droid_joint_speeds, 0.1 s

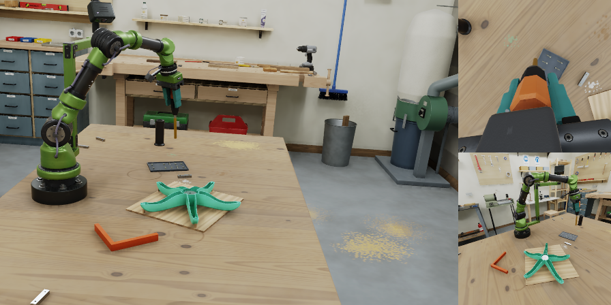R joints -13 26 52 84 -45 77 -10, 309 382 249, 15 22 -97, 82 -57 0, 36. Camera 527 -1404 626, 1 95 -30, 100 2 7

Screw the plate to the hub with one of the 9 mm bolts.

[0.67, 0.09, 0.36, 0.18, -0.08, 0.03, -0.31, 0.73]
